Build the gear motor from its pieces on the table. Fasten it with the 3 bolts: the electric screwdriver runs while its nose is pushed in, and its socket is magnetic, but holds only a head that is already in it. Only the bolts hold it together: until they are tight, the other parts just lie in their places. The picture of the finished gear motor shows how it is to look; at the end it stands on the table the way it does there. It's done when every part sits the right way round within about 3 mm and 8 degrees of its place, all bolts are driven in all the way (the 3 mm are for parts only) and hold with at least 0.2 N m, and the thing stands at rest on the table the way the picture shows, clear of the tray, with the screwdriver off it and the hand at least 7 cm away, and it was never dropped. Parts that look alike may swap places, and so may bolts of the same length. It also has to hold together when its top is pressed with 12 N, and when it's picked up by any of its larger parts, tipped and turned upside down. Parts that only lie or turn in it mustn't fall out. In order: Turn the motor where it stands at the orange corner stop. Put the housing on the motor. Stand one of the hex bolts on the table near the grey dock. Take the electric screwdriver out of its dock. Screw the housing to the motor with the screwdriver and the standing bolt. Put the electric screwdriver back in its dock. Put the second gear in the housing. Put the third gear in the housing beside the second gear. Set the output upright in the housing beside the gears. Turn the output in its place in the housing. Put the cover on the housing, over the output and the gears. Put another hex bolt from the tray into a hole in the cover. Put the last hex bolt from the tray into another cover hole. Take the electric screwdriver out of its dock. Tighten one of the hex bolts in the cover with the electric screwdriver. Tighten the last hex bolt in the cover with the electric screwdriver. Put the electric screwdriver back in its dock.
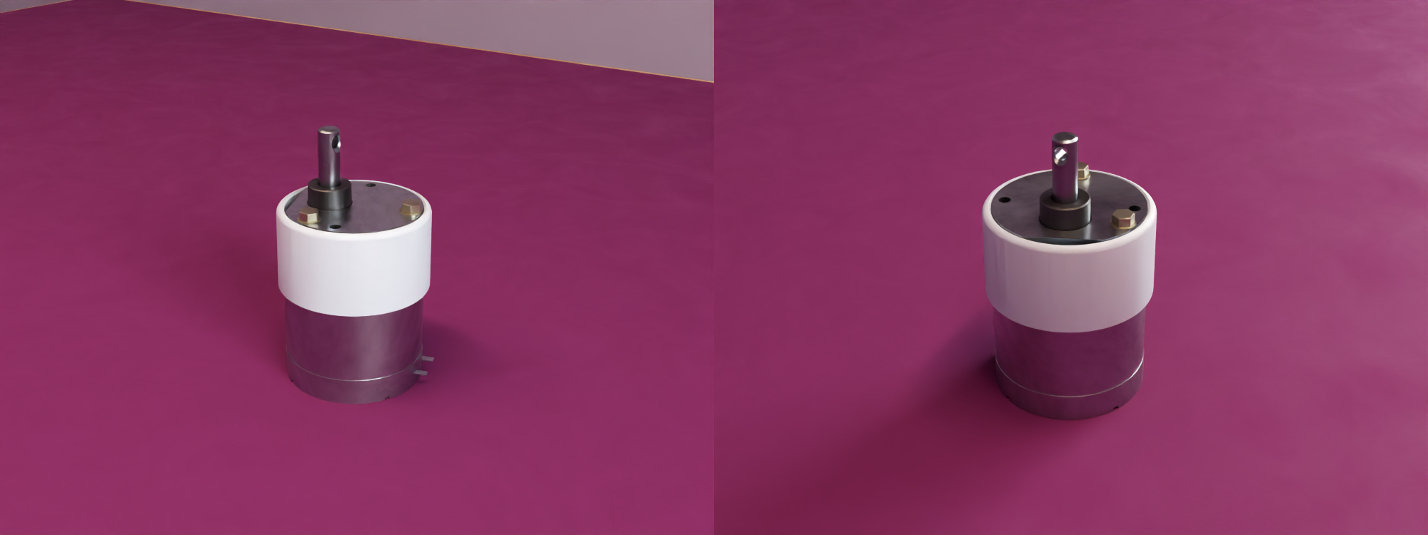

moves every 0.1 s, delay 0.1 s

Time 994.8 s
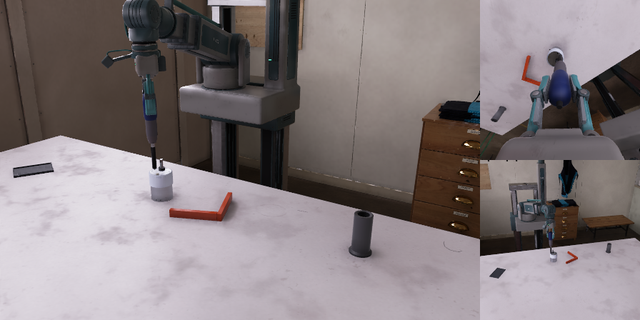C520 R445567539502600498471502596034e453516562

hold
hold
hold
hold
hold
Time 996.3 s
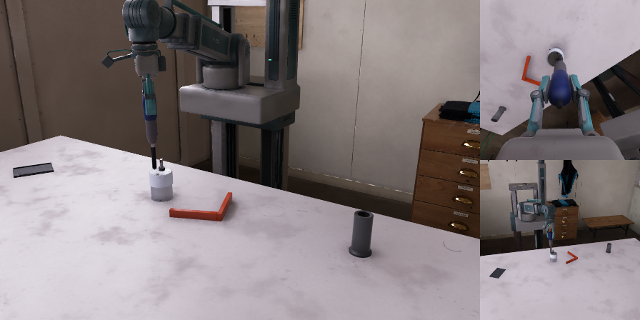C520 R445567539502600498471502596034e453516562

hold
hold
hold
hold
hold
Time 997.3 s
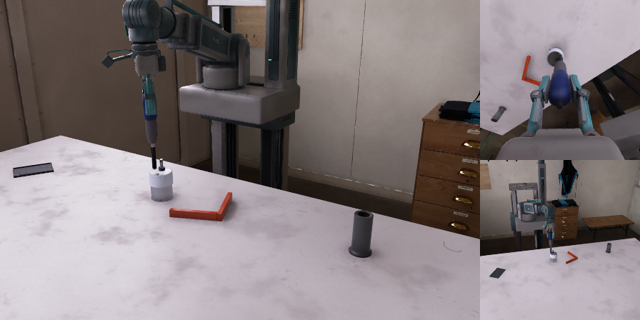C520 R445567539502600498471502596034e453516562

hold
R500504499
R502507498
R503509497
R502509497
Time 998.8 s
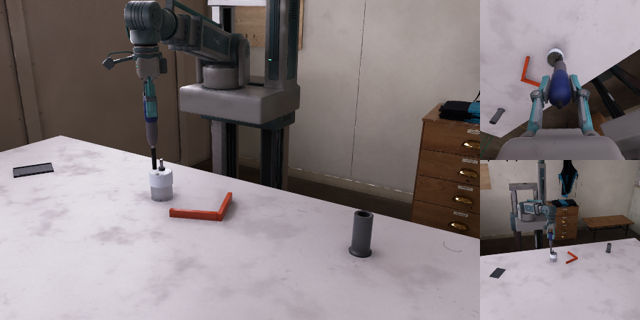C520 R446568539501600500471501596034e454517561

hold
hold
hold
hold
hold
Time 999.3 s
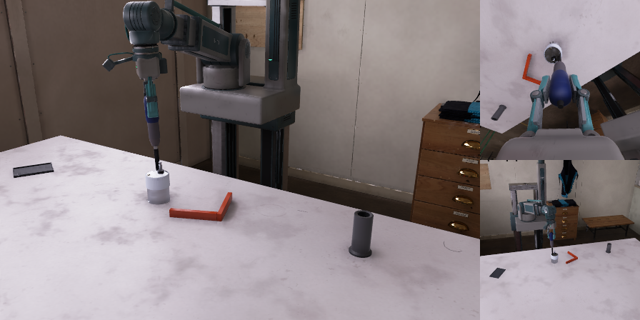C520 R446568538503600497470504595035e453517561

hold
hold
hold
hold
hold
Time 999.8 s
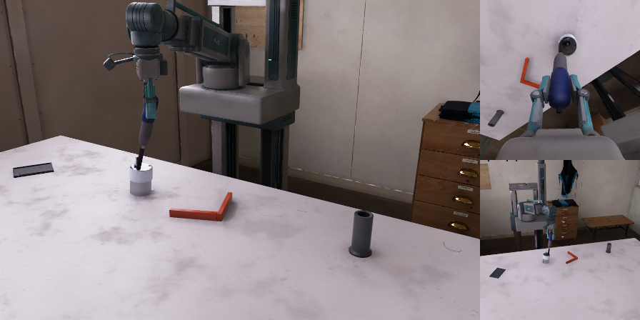C520 R445569539499600500471499596034e454518561

hold
hold
R502502499
R500498500
R499495501
R499495501
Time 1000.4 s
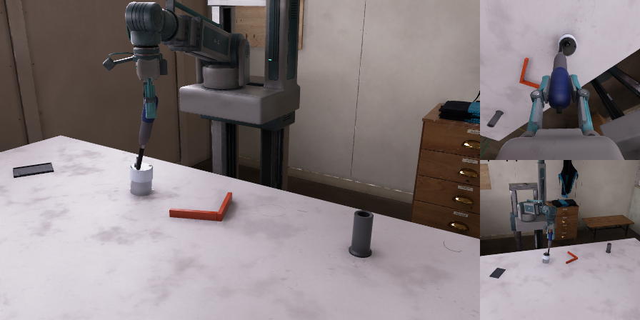C520 R445568539499600501471499596034e454517561

R499495501
hold
hold
hold
hold
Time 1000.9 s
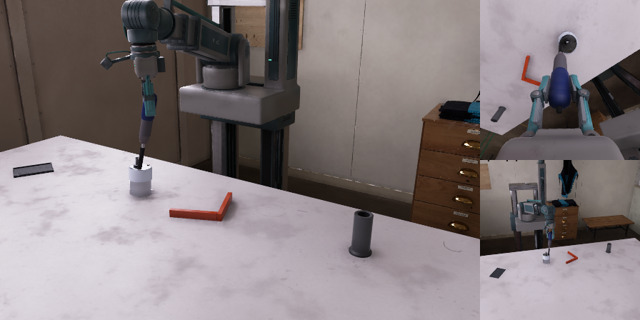C520 R445567539503600499471502596034e452517562

hold
hold
hold
hold
hold
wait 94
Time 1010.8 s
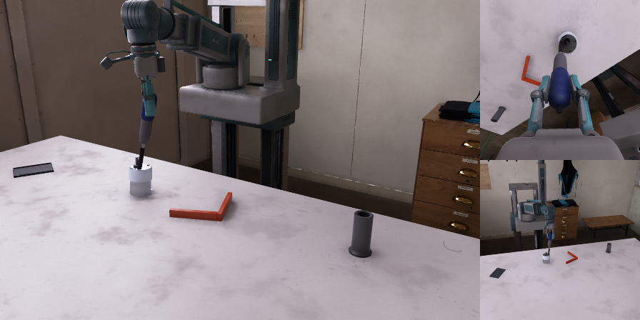C520 R445567539503600499471502596034e452517562

hold
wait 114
R499498499500500500500
R498498498501500500500
R497499497501500499500
R497499497502500499500
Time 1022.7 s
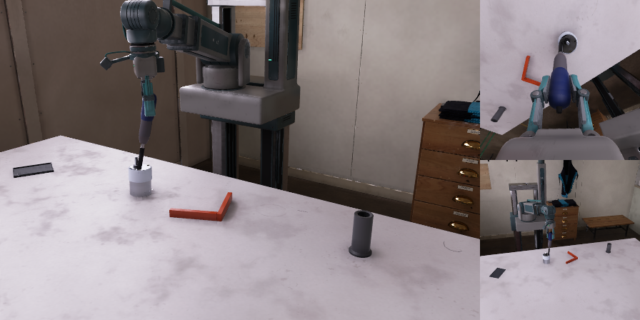C520 R445567539503600500471501596034e452517561

R497499497502500499500
R496499497502500498500
R495499497502500497500
R493499497502500496500
R492499497503501495500
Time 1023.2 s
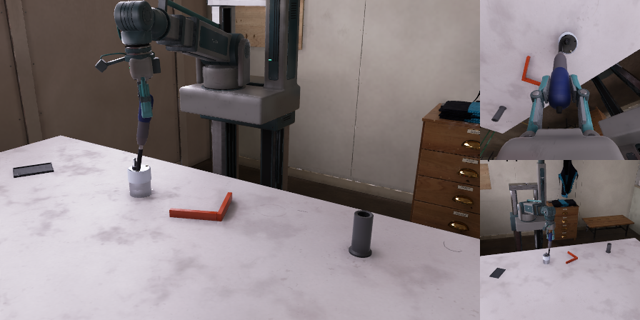C520 R443568537506600502471500596034e448517557

R492499497503501495500
R493499498502500495500
R494500500501500496500
R494499501500500496500
R495499501501500496500
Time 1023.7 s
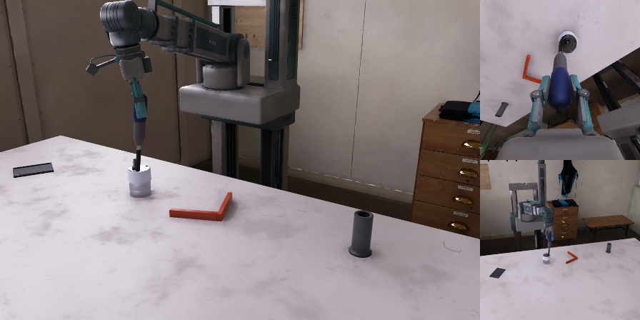C520 R440567536513599504471500596034e442517555

R494499501501500496500
R494499500501500496500
R494499501501500496500
R494499500501500496500
R494499500501500497500
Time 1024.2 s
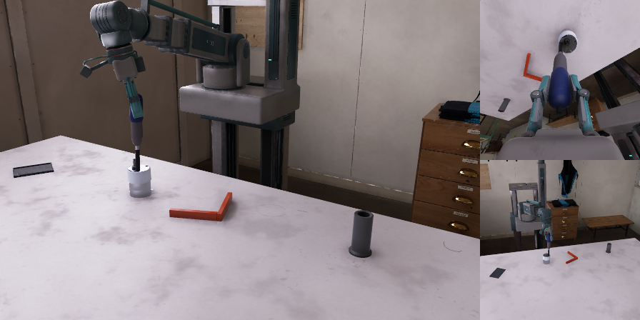C520 R437567536520598504471502596034e436517555

R495499501501500497500
hold
hold
hold
hold
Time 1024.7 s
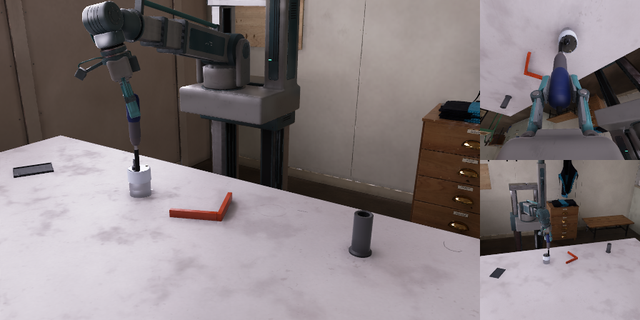C520 R436567536523597504471503596034e434517555

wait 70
R500503500
R500510501
R500513501
R500511501
hold
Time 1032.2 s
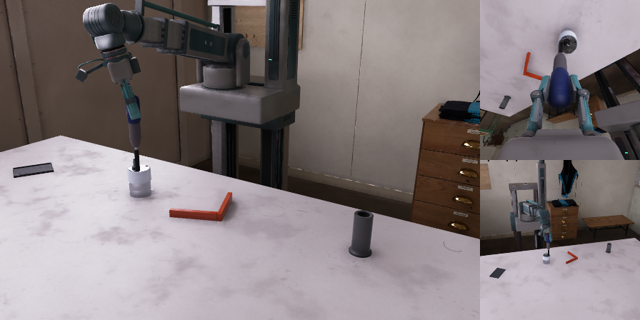C520 R436569536523597504470503595034e434518555

hold
R500506500
R500502499
R500498498
R500496497
